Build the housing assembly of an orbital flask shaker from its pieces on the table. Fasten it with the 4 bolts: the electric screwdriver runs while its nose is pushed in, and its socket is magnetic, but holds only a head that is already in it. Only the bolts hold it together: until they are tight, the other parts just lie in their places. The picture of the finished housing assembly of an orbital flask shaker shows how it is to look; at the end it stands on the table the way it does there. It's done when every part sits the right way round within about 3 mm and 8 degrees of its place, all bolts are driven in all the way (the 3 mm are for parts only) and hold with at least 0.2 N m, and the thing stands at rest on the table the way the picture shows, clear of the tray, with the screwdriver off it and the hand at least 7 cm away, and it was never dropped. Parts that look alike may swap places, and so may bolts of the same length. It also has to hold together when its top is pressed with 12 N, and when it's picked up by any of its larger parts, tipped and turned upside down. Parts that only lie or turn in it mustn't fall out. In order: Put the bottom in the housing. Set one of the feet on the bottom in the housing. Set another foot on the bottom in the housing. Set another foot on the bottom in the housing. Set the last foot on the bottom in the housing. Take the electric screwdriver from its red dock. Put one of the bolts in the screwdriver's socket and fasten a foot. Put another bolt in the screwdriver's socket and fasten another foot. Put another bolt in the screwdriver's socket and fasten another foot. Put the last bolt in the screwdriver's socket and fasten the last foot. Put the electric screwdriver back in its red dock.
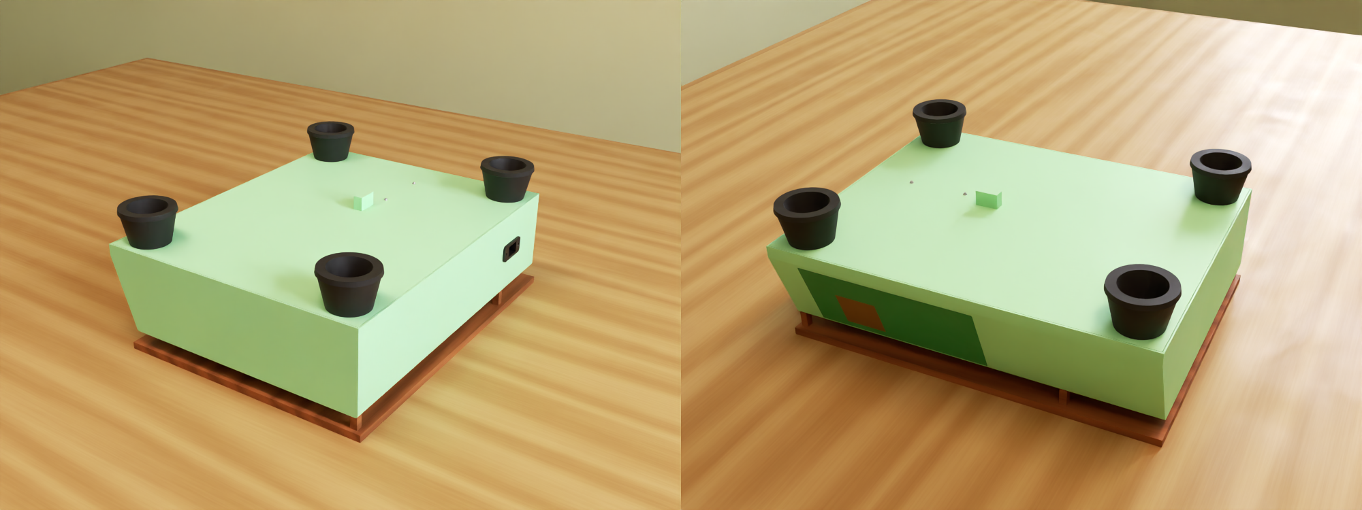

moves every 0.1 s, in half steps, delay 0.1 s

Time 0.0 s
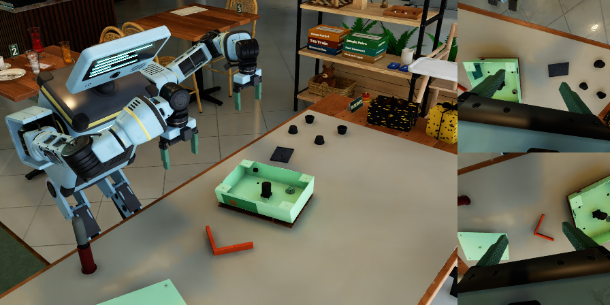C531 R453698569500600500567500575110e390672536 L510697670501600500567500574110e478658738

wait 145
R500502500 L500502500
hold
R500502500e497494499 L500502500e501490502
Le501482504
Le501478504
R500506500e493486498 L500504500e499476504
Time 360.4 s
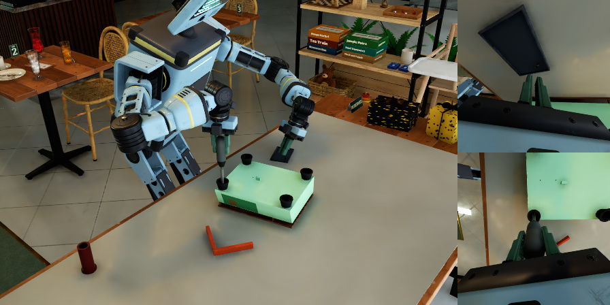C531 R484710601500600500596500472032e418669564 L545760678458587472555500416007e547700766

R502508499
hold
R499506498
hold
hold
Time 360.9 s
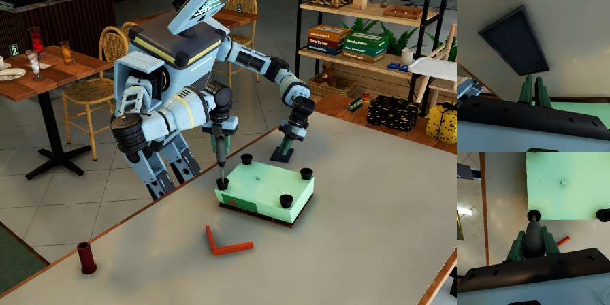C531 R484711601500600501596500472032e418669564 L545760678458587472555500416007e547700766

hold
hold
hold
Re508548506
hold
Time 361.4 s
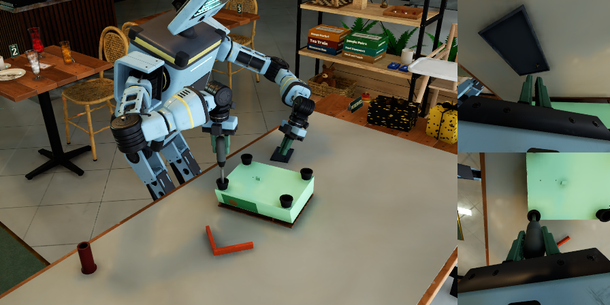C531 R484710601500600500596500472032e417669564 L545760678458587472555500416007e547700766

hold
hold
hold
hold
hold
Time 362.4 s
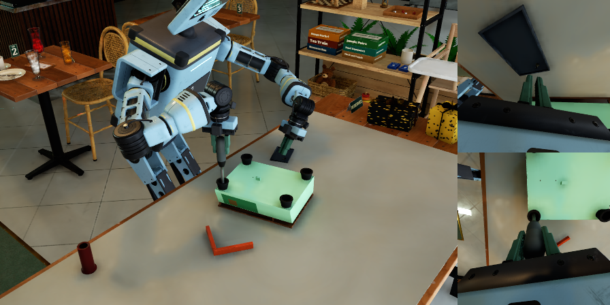C531 R484711601500600500596500472032e419675564 L545760678458587472555500416007e547700766

R504506499
R503508497
hold
R502506499
hold
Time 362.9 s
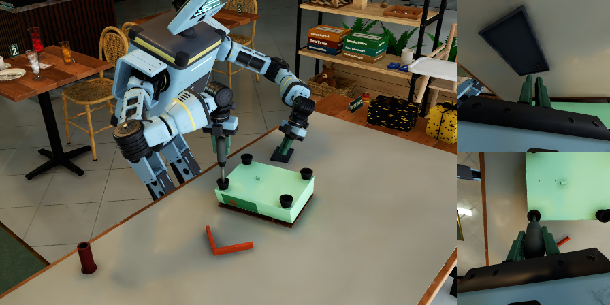C531 R485711601500600501596500472032e419675564 L545760678458587472555500416007e547700766

R500506500
R498506501
R497506499
hold
R499508496
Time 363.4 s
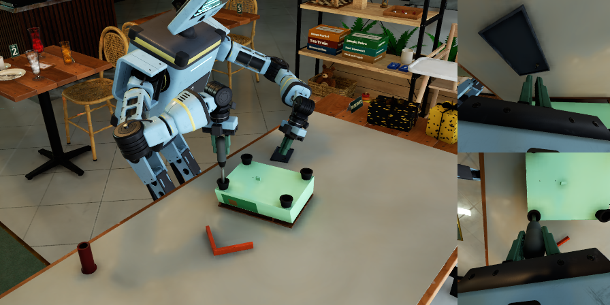C531 R484711601501600501596499472032e419675564 L545760678458587472555500416007e547700766

hold
R501506496
R501506497
R502508499
hold
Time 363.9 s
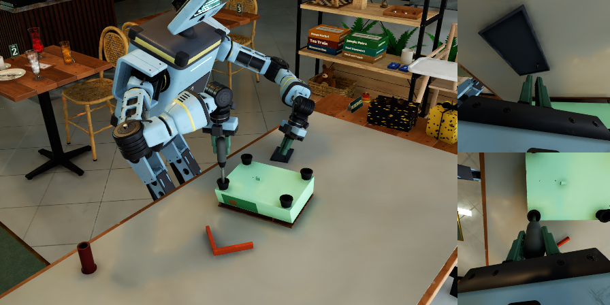C531 R485711601500600501596500472032e419675565 L545760678458587472555500416007e547700766

hold
R499506498
hold
hold
hold
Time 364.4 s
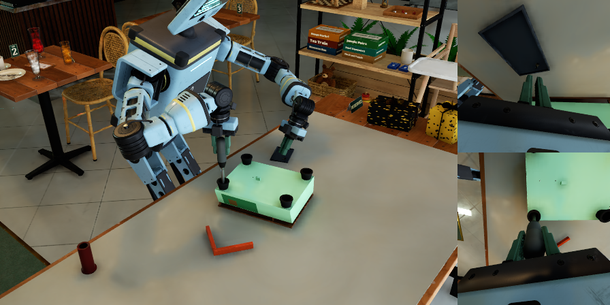C531 R485711601500600501596500472032e419675564 L545760678458587472555500416007e547700766

hold
Re509544508
hold
hold
hold
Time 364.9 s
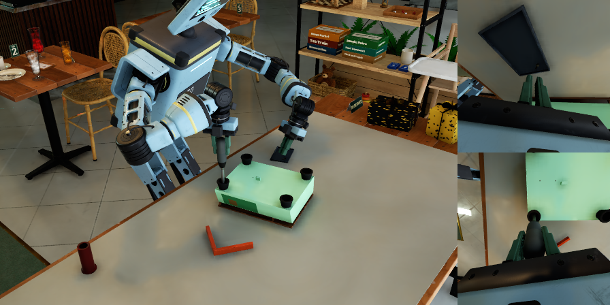C531 R485711601500600501596500472032e420681565 L545760678458587472555500416007e547700766

hold
hold
hold
hold
hold
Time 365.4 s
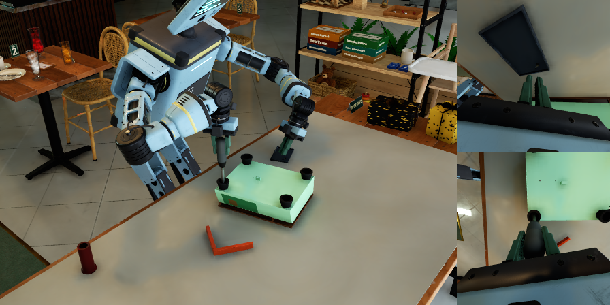C531 R485711601500600501596500472032e420681565 L545760678458587472555500416007e547700766

hold
hold
hold
R500508500
hold
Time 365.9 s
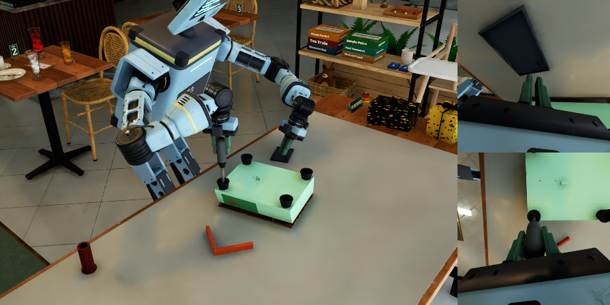C531 R485711601500600501596500472032e420681565 L545760678458587472555500416007e547700766

R499508498
R499508498
R499510498
hold
hold
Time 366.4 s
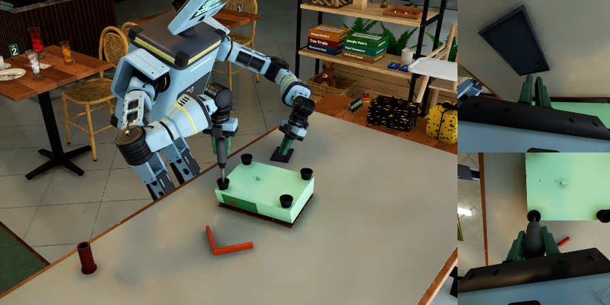C531 R485712601501600501596500472032e420681565 L545760678458587472555500416007e547700766

hold
R499510498
hold
hold
hold
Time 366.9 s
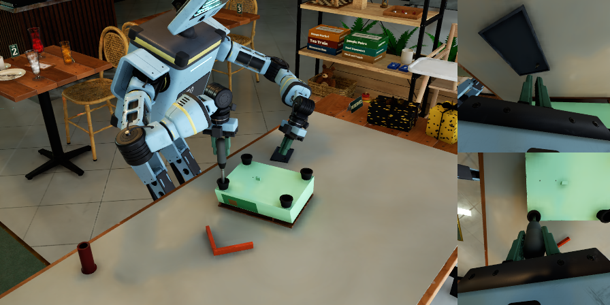C531 R484712601501600501596500472032e419681565 L545760678458587472555500416007e547700766

R500510500
hold
hold
hold
hold
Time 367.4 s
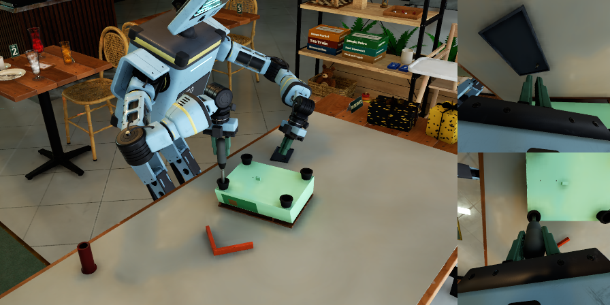C531 R485712601501600500596500473032e420681565 L545760678458587472555500416007e547700766

R499510498
hold
hold
hold
hold
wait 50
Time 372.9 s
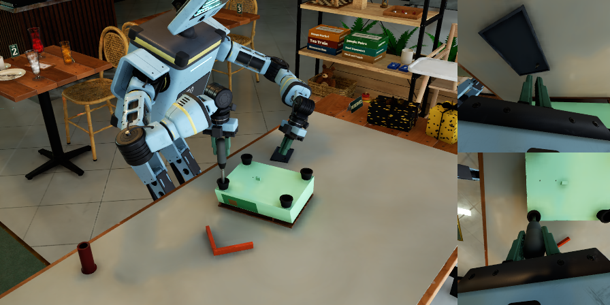C531 R485712601501600501596500472032e419681565 L545760678458587472555500416007e547700766

hold
hold
hold
hold
hold
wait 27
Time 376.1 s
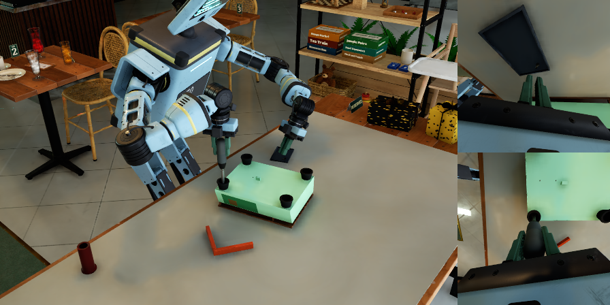C531 R485712601501600501596500472032e419681565 L545760678458587472555500416007e547700766

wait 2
L499506498500502500500
L501510497
L501512497
L501510497500502500500
L499510498
L500512500
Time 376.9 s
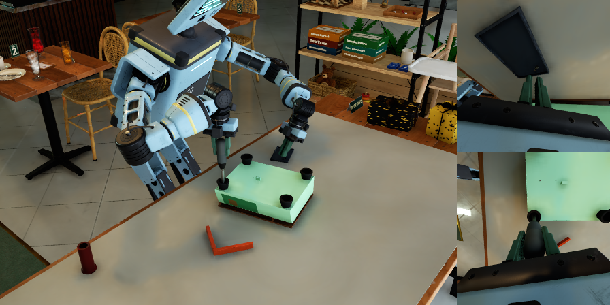C531 R485712601501600501596500472032e419681565 L545762678458586473554500416007e546701765

L500512500
L500510500
L502508499
L502508499
L499506498
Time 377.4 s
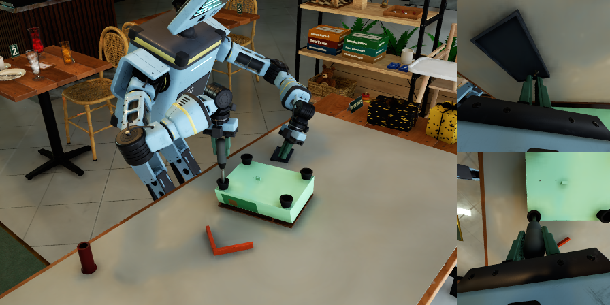C531 R485712601501600501596500472032e419681565 L545765678458586473553500415007e546702765

L499504498
L502504499
L502504499
L500504500
L500504500
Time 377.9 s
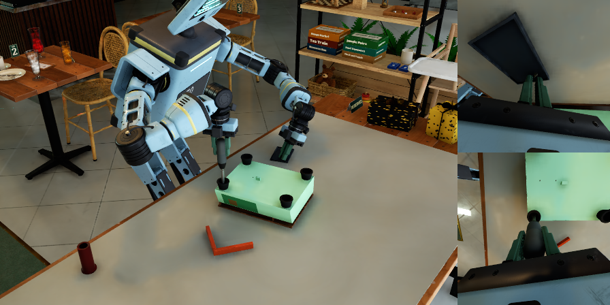C531 R485712601501600501596500472032e419681565 L545766678458586473553500415007e545703765

hold
L499504498
hold
R502500499500500500500 L500500500
hold
hold
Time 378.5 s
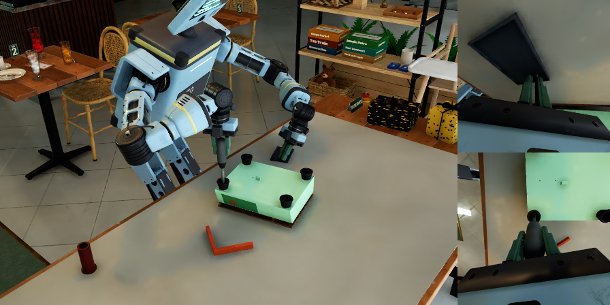C531 R485712601500600501596500472032e420681565 L545766678458587473553500415007e545703765

R500504500
hold
hold
hold
L499502498500500500492
hold
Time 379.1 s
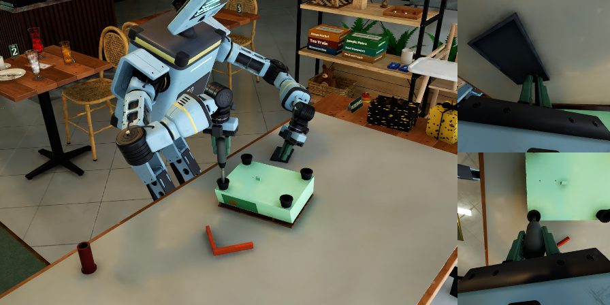C531 R485712601500600501596500472032e420681565 L545766678458587473553500415007e545703765

hold
hold
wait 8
L500500500
R499490498 L502486499
R499468498e501474496 L501466497500502500500
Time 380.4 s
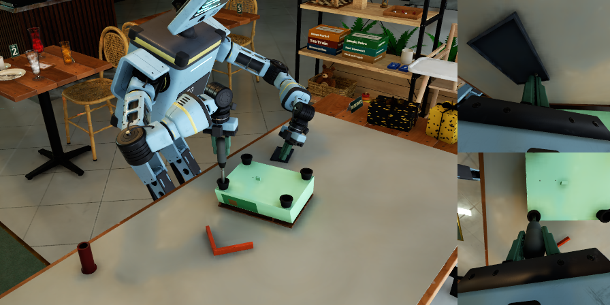C531 R485711601500600501596500472032e420681565 L545766678458587473553500415002e545703765

R507440508501494497500e513450494 L503452501503516495500
R516418522503486495500e527438493 L501446508503534489500
R537434541504470488500e539444498 L497452509503546484500
R556464562507452483500e550470505 L496460512505554482500
R566484573510444478500 L497464511505556482500
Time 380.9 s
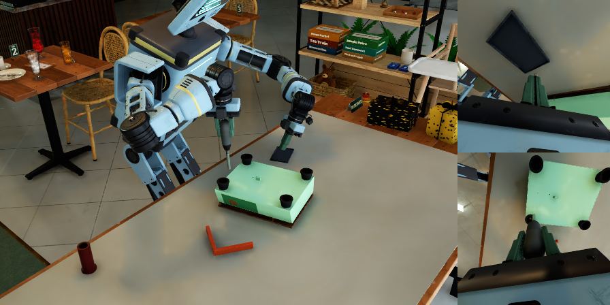C531 R490696607507600504599494489032e425669564 L545753679461591486528497404002e549696762

R567492581510442478500 L499468511504556480500
R566494586510442478500 L500472513502558480500
R565488584511442475500e566512521 L503468510498558482500
R567488581511442477500 L502472508496556480500
R570486580510440478500 L502472508494556481500
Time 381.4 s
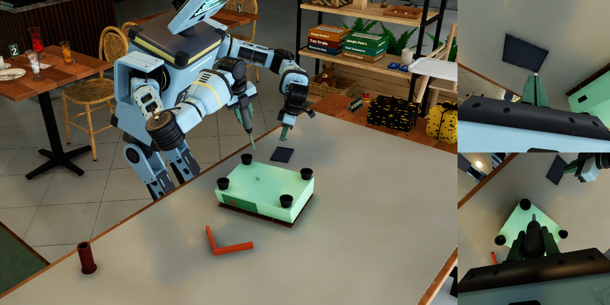C531 R509693630521596521587472541032e443671569 L545745682476597504474498404002e551688757

R573482581509440476500 L504472505492556482500
R570486584511442475500 L502476506491558484500
R565498582510448478500 L499478504489558485500
R559512577509456482500 L498476501485556486500
R545526559506470487500 L498478501484556489500
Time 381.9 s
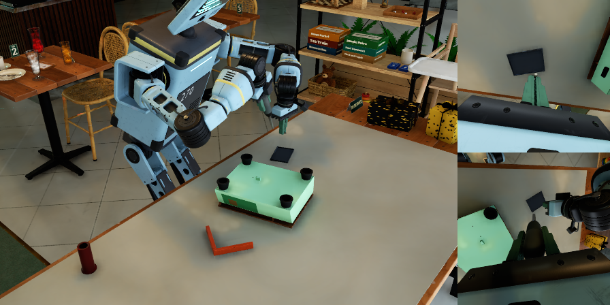C531 R527691652523588541548453574032e463675579 L545738684495600503427498432002e553682758

R526534536502486493500 L501480502482556489500
R510526518 L499484503482556491500
R502510506 L494486502481556494500
L492488501482556495500
L492488501480558498500e498494539
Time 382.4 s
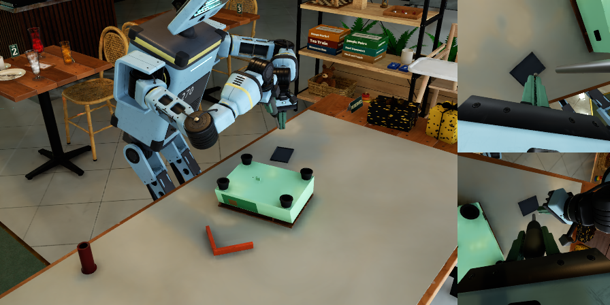C531 R533697659523587544538450578032e469680585 L545733684501599486402498480002e553680767

Re499496496 L494488500479558501500
L494490502480556502500
L488496496480556502500
L484504489482552502500
R499500498 L485512480488536502500
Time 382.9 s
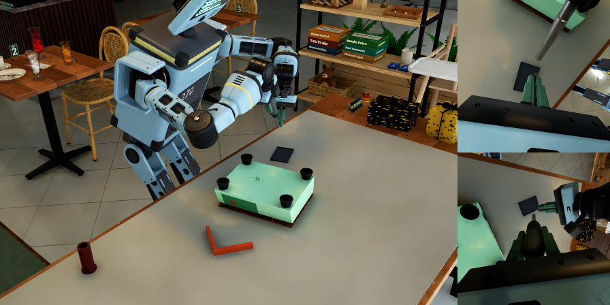C531 R533697659523587544538450578032e469679585 L542731684488595470406498533002e552680777

L486520475494516502500
L487518481
hold
L500500500499500498500
hold
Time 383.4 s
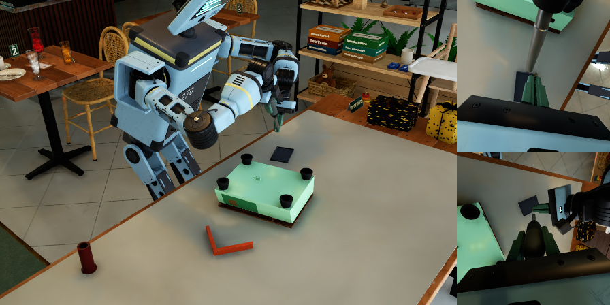C531 R532697659523587544538450578032e469679585 L539734680483593468411499545002e552683774

hold
hold
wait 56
R498500501
R493502504
R489506506
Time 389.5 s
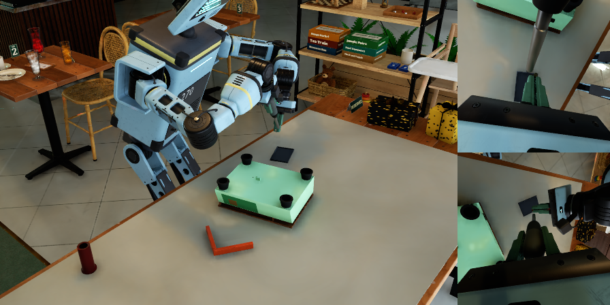C531 R532697659523587544538450578032e469680585 L539734680484593468411500545002e552683774

R488506508
R488506508
R492506507
R497506505
R501504504
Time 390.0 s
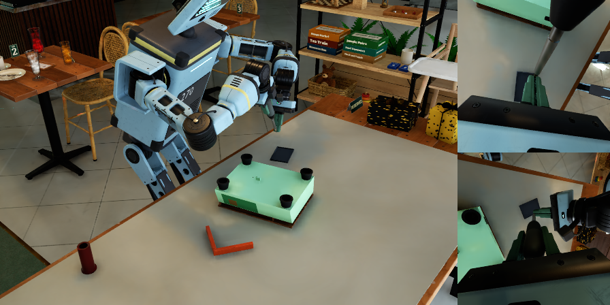C531 R530700661523587544538450578032e468681585 L539734680484593468411500545002e552683774

R501504502
R501504502
R501504502
R501504502
R501504502
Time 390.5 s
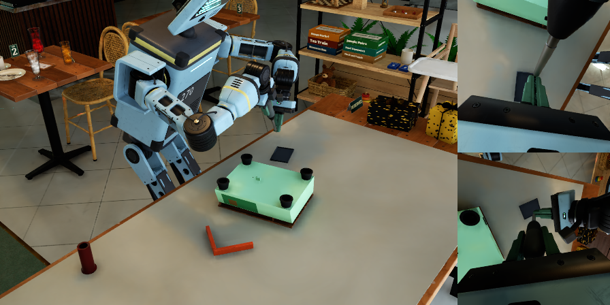C531 R530701662523587544538450578032e468682585 L539734680484593468411500545002e552683774

hold
hold
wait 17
R500500500504512507500
R501498502508524512500
R501498502509530516500
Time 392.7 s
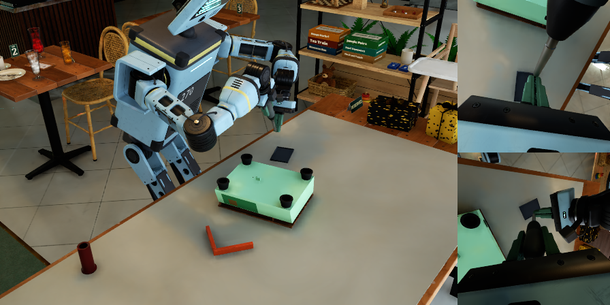C531 R530701662522587545545450574032e468682585 L539734680484593468411500545002e552683774

R501498502508532516500 L500498500
R500500500508534516500
R502500499509534516500
R502498499510532518500
R500498500508532518500
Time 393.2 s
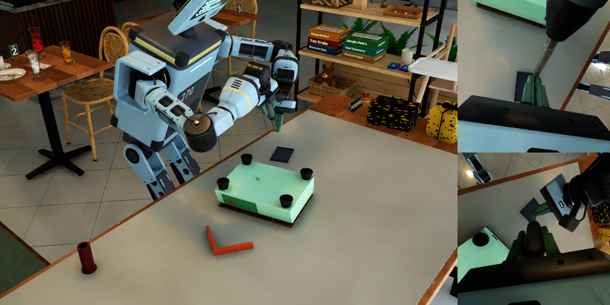C531 R530701662523586545572454552032e468682585 L539734679484593468411500545002e552683774

R501498502508532516500
R500498500508532516500
R500498500508532516500
R499498498509532516500
R502498499509532516500
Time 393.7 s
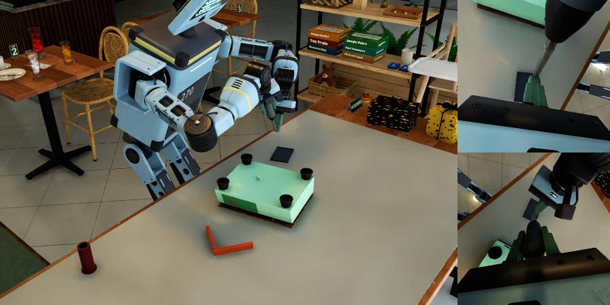C531 R531701662523587545591464523032e469683586 L539734679484593468411500545000e552683774

R502498499508532516500
R502498499508532516500
R500498500508534516500
R500498500508534516500
R502498499508532516500
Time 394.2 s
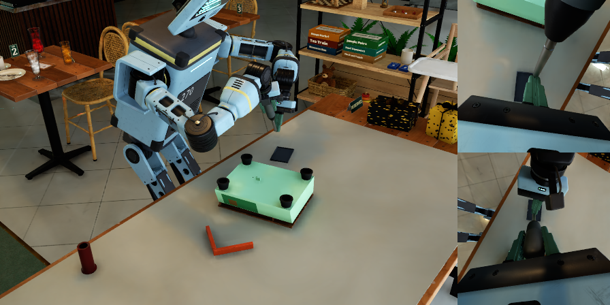C531 R531701662523587544597481487032e469683586 L539734680484593468411500545000e552683774

R502498499509532516500
R500498500509534516500
R500498500509534516500
R502498499508532516500
R502498499508532516500
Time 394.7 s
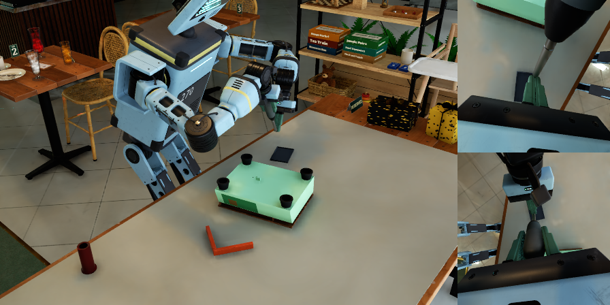C531 R531701662523587544591497459032e469683586 L539734680484593468411500545000e552683774

R502498499509532516500
R502498499509532516500
R499498498509532514500
R500498500505522509500
hold
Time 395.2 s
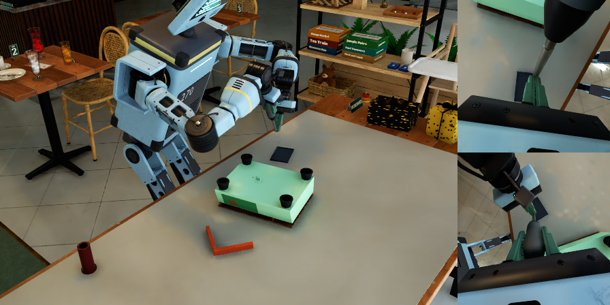C531 R531701662523587545574514434032e469684586 L539734680484593468410500545000e552683774

R502498499500502500500
hold
hold
hold
hold
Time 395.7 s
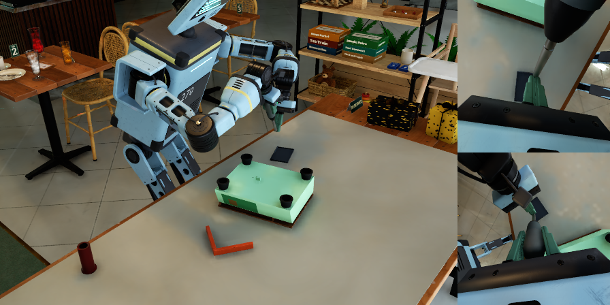C531 R531701662522587544574515434032e470683586 L540734680484593468410500545000e552683774

hold
hold
hold
hold
hold
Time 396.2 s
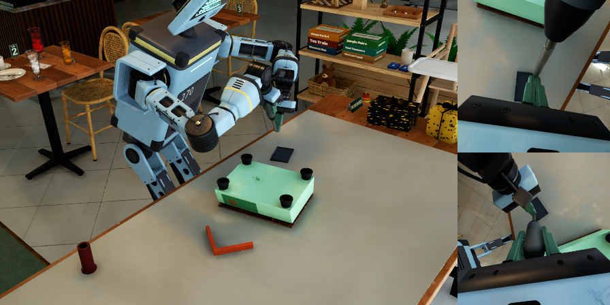C531 R531701662522587544574515434032e470683586 L539734680484593468410500545000e552683774

hold
hold
hold
hold
hold
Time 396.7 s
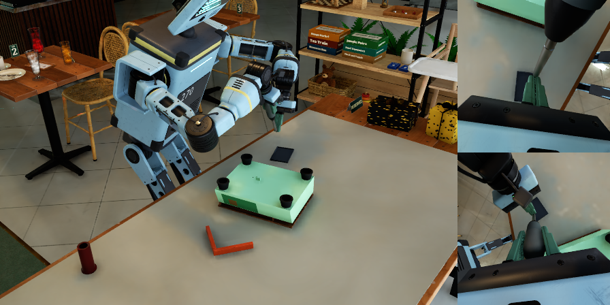C531 R531701662522587544574515434032e470683586 L539734680484593468411500545000e552683774

R500500500
L500500500500500500515
hold
hold
hold
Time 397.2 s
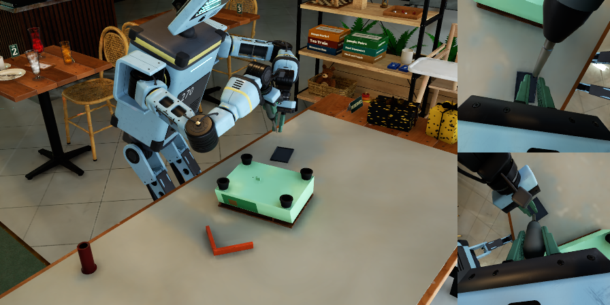C531 R531701662523587544573514434032e469684586 L539734680484593468410500545015e552683774

hold
hold
hold
hold
hold
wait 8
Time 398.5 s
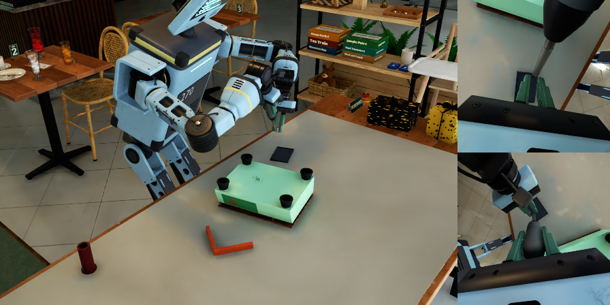C531 R531701662523587544574514434032e469683586 L539734680484593468410500545015e552683774

hold
hold
hold
hold
hold
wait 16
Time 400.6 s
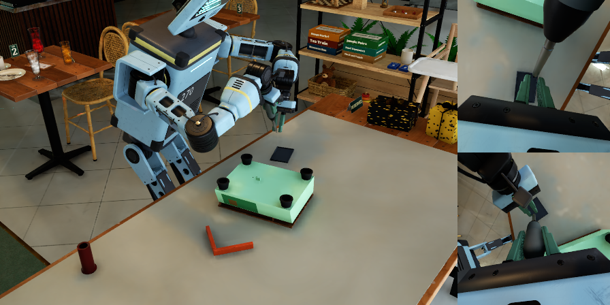C531 R531701662523587544574514434032e469683586 L539734680484593468410500545015e552683774

hold
hold
hold
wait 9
R496488493
R492472482
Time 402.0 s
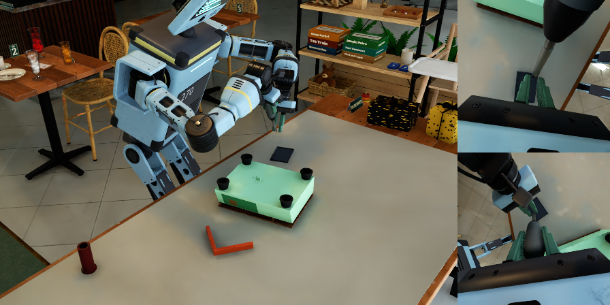C531 R531701662523587544574515434032e469683586 L539734680484593468410500545015e552683774

R493466454496496501500
R500472424490490503500
R505484401486486502500 L501490502
R504496391482484504500 L504472507
R506502389482484504500 L506446513
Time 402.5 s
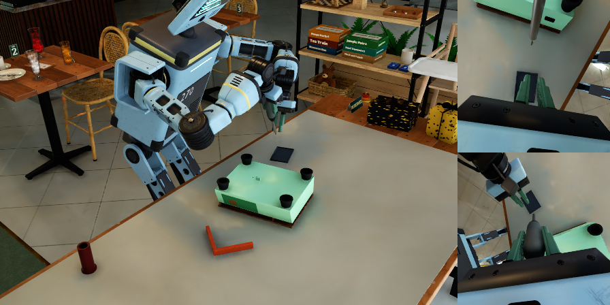C531 R531695646519590540577512438032e465678581 L539733680484593468410500545015e552683775

R510504389480482504500 L504424518
R511502391480482504500 L514426535508500498500
R511500391482484504500 L531448563515500493500e497454537
R512498395482484502500e488458489 L539468582518500492500
R509494398480484502500 L541480587520500491500
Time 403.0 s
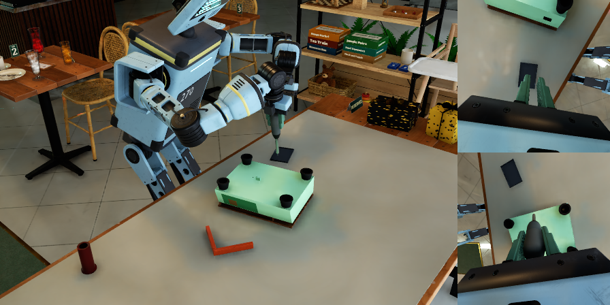C531 R533696613508597525587505451032e460670577 L545716691487596474410500544015e551671783

R509492394480484504500e499462496 L544488589522500491500
R512498391480482504500e502460499 L545496593522500491500
R514500390480482502500 L547498592520500491500
R514500394482484502500e508470506 L543498587518502490500
R511516410484486503500 L536502572516500492500
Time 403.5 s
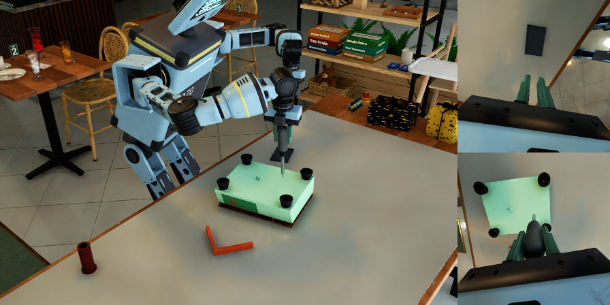C531 R536695586503600509593501464032e460662576 L556713713495599491410499544015e548667794

R510530434488490502500 L525502551513500494500
R508540461492494501500 L516502530
R503542484 L506502513504500499500
R499532498
R498520501
